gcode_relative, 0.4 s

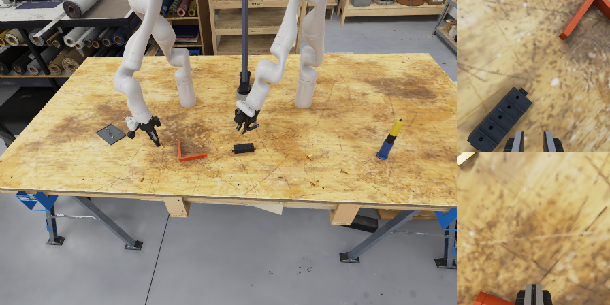R 484 -387 90, 0 14 -99, -82 -57 -8, 0. L 421 5 126, 0 -36 -93, -59 -76 29, 18. Camera 1360 71 965, -68 -10 -73, -8 99 -5

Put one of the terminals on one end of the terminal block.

T1 G91 G1 X-14.0 Y82.7 Z22.1 A10.0 B-4.9 C14.1 S0.0
T2 G91 G1 X-8.2 Y-4.3 Z29.1 A-9.6 B15.2 C22.6 S18.0
